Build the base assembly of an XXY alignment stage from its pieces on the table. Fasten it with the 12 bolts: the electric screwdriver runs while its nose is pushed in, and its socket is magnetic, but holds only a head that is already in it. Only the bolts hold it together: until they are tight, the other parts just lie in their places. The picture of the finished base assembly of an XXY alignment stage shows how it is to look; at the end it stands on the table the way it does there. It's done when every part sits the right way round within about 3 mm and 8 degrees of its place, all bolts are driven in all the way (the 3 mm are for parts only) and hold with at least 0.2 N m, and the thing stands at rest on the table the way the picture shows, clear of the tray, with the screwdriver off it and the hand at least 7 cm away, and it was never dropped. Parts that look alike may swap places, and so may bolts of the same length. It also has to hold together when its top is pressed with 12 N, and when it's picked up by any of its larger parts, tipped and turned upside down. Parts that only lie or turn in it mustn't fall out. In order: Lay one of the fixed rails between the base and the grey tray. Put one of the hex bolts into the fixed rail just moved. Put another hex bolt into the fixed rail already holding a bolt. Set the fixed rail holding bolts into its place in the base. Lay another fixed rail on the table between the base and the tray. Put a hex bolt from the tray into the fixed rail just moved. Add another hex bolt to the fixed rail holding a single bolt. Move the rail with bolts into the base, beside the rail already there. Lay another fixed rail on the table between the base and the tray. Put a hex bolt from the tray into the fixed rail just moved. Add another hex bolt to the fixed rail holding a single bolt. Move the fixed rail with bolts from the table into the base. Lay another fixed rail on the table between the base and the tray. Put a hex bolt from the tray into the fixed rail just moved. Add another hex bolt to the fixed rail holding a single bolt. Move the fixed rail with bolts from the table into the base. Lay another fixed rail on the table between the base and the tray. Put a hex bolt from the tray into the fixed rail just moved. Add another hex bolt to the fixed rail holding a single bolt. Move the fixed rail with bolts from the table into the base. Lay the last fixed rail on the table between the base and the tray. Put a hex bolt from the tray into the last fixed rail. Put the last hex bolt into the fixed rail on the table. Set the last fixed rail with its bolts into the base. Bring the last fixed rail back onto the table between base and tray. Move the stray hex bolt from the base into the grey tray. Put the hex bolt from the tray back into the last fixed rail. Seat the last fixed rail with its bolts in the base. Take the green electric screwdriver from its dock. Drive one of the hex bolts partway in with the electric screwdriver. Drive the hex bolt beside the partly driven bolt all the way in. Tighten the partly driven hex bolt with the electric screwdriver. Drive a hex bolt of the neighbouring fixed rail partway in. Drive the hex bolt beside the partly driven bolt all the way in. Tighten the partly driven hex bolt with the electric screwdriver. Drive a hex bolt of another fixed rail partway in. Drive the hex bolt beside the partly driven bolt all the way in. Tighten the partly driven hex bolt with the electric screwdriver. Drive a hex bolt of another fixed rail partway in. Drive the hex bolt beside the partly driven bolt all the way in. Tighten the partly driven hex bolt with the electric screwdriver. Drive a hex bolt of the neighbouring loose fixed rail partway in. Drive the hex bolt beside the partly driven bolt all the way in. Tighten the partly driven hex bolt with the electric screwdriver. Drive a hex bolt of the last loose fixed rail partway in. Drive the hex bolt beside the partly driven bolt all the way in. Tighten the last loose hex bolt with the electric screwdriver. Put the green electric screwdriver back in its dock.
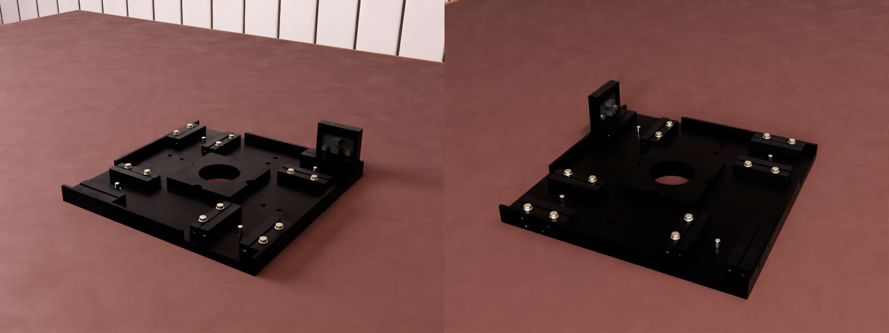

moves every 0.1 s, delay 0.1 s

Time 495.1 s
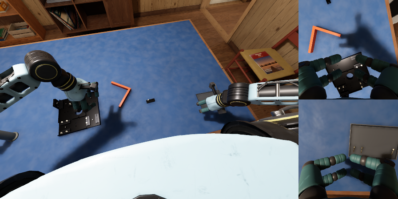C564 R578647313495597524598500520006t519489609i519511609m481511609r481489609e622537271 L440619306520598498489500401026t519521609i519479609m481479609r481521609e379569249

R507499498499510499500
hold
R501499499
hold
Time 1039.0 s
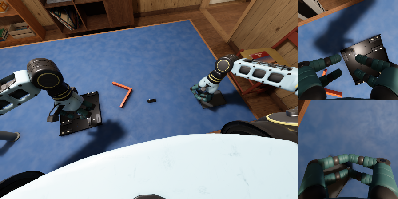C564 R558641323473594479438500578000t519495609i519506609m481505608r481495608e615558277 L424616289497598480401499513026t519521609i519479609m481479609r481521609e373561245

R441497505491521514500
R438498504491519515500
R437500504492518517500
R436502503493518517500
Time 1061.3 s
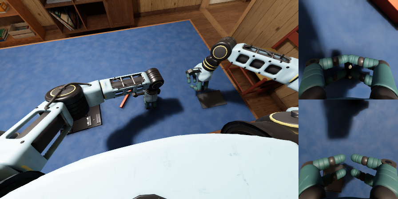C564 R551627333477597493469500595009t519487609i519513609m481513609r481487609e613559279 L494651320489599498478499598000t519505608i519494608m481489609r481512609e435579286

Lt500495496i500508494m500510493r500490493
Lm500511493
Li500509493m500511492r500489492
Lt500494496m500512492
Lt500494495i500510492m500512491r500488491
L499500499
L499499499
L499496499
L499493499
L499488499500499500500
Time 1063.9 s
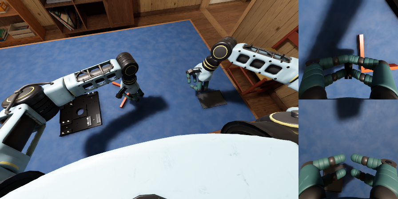C564 R551626333477597493469500595009t519487609i519513609m481513609r481487609e614559279 L471635320494599490411500546000t519505608i519494608m481489609r481512609e412576282

L468500497500468500500
L468500498500468500500
L468501498500468500500
L468501498500468500500
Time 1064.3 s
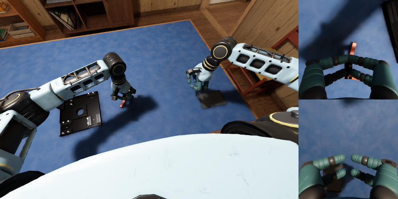C564 R551626333477597493469500595009t519487609i519513609m481513609r481487609e614559279 L462635320498599489401500514000t519505608i519494608m481489609r481512609e404578277

L468500498500467500500e478498484
L469500498500467500500
L469499499500468500500
L468499499500468500500
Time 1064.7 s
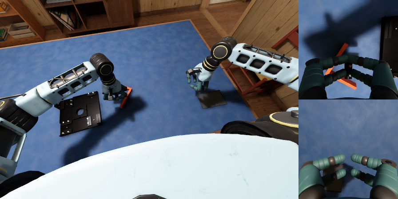C564 R551626333477597493469500595009t519487609i519513609m481513609r481487609e614559279 L451636319503599489403500474000t519505608i519494608m481489609r481512609e395578271

L468499499500468500500
L469499499500468500500
L469499499500468500500
L469499499500468500500
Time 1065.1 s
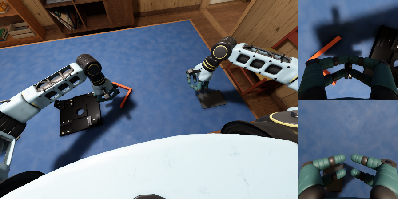C564 R551626333477597493469500595009t519487609i519513609m481513609r481487609e614559279 L442636320507599491418500443000t519505608i519494608m481489609r481512609e389577265

L469500498500468500500
L468499498500468500500
L468499497500468500500
L469499497500468501500
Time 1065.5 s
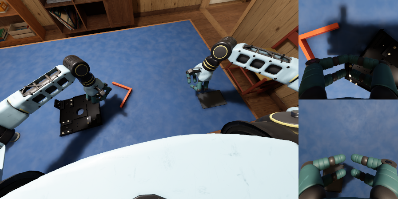C564 R551626333477597493469500595009t519487609i519513609m481513609r481487609e614559279 L433636320510599493442500419000t519505608i519494608m481489609r481512609e385577259

L469500497500468501500
L469500497500468500500
L469500497500468500500
L469501497500468500500
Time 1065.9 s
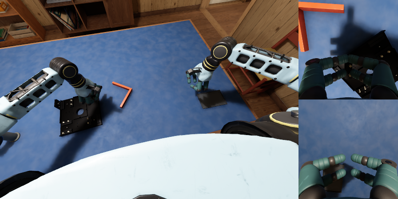C564 R551626333477597493469500595009t519487609i519513609m481513609r481487609e614559279 L423636319511599497473500404000t519505608i519494608m481489609r481512609e381575253

L470503497500468500500
L472505497500470500500e491494486
L474505498500473500500
L478506499500477501500
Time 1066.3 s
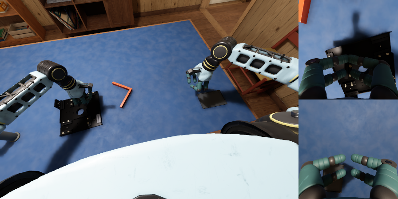C564 R551626333477597493469500595009t519487609i519513609m481513609r481487609e614559279 L414637319512599500506500400000t519505608i519494608m481489609r481512609e378574248

L483505499500482501500
L488504499500487501500
L492502499500492500500
hold
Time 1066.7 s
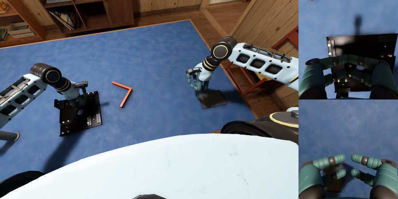C564 R551626333478597493469500595009t519487609i519513609m481513609r481487609e614559279 L409638319511599502525499403000t519505608i519494608m481489609r481512609e377573246

hold
hold
hold
hold
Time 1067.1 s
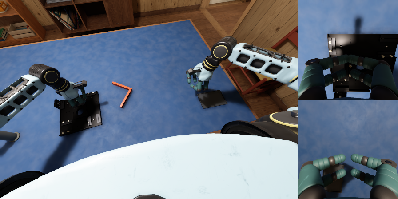C564 R552626333478597493469500595009t519487609i519513609m481513609r481487609e614559279 L408638319511599503528499404000t519505608i519494608m481489609r481512609e377573246

hold
hold
hold
hold
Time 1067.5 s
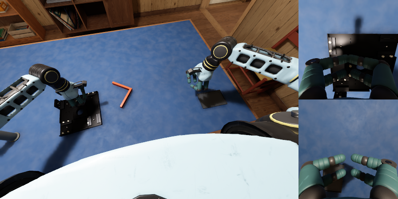C564 R551626333478597493469500595009t519487609i519513609m481513609r481487609e614559279 L408638319511599503528499404000t519505608i519494608m481489609r481512609e377573246

hold
hold
hold
hold
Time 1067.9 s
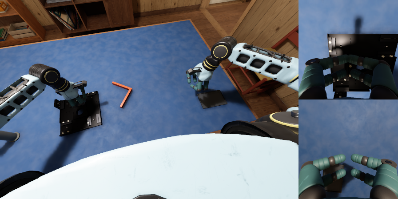C564 R551626333478597493469500595009t519487609i519513609m481513609r481487609e614559279 L408638319511599503528499404000t519505608i519494608m481489609r481512609e377573246

hold
hold
hold
hold
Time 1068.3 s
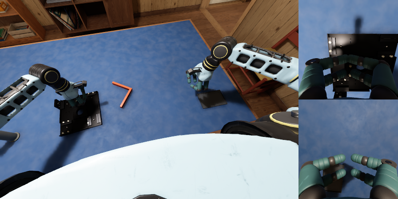C564 R551626333478597493469500595009t519487609i519513609m481513609r481487609e614559279 L408638319511599503528499404000t519505608i519494608m481489609r481512609e377573246

hold
hold
hold
hold
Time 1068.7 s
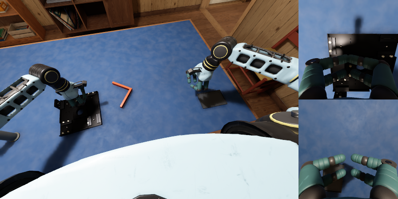C564 R551626333478597493469500595009t519487609i519513609m481513609r481487609e614559279 L408638319511599503528499404000t519505608i519494608m481489609r481512609e377573246

hold
hold
hold
hold
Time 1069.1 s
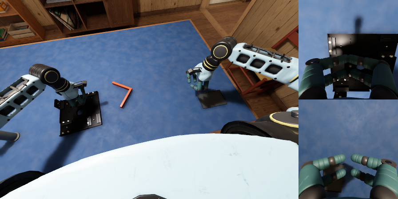C564 R551626333478597493469500595009t519487609i519513609m481513609r481487609e614559279 L408638319511599503528499404000t519505608i519494608m481489609r481512609e377573246

hold
hold
hold
hold
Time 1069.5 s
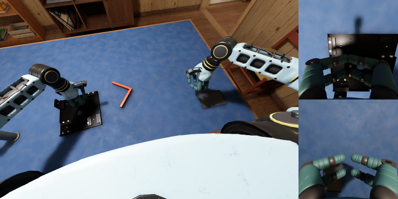C564 R551626333478597493469500595009t519487609i519513609m481513609r481487609e614559279 L408638319511599503528499404000t519505608i519494608m481489609r481512609e377573246

hold
hold
hold
hold
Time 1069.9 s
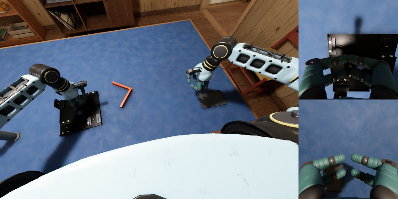C564 R551626333478597493469500595009t519487609i519513609m481513609r481487609e614559279 L408638319511599503528499404000t519505608i519494608m481489609r481512609e377573246

hold
hold
hold
hold
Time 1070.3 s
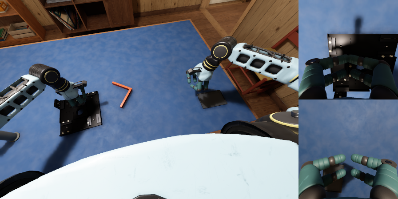C564 R551626333478597493469500595009t519487609i519513609m481513609r481487609e614559279 L408638319511599503528499404000t519505608i519494608m481489609r481512609e377573246

hold
hold
hold
hold
